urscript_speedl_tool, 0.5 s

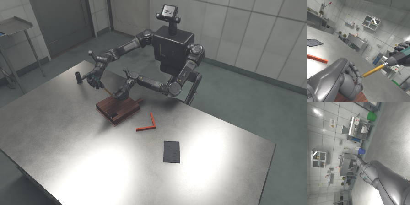R -335 734 971, 45 -18 -88, -74 48 -48, 0, tips 65 95 80, 22 48 74, 5 46 74, -12 44 73, -30 50 75. L -269 917 1037, -85 32 -42, -40 13 91, 0, tips 18 -40 106, 19 -52 108, 7 -45 64, -10 -43 57, -21 -41 51. Base. Camera 1059, 0 68 73, 100 -1 0

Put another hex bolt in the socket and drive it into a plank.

speedl(in_tool([0.000, 0.001, 0.001, 0.00, 0.00, 0.00]), a=5) # right
rq_move(255) # right
set_thumb([0.000, 0.000, 0.000]) # right
set_index([0.000, 0.000, 0.000]) # right
set_middle([0.000, 0.000, 0.000]) # right
set_ring([0.000, 0.000, 0.000]) # right
set_little([0.000, 0.000, 0.000]) # right
speedl(in_tool([0.006, 0.000, 0.000, 0.00, 0.00, 0.00]), a=5) # left
rq_move(255) # left
set_thumb([0.000, 0.000, 0.000]) # left
set_index([0.000, 0.000, 0.000]) # left
set_middle([0.000, 0.000, 0.000]) # left
set_ring([0.000, 0.000, 0.000]) # left
set_little([0.000, 0.000, 0.000]) # left
set_base([0.000, 0.000, 0.000])
